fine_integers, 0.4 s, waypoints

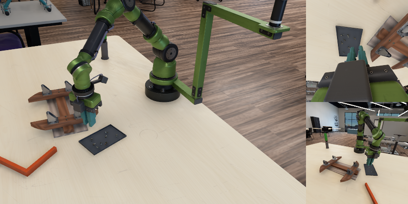R 409 185 87, -8 -10 -99, 59 -81 4, 13. Camera 602 977 674, -42 -74 -54, -88 47 3
40940,18533,8671,29146,9459,-1642,1323

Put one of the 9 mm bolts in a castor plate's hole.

32912,22661,5289,26007,15491,-2750,1323
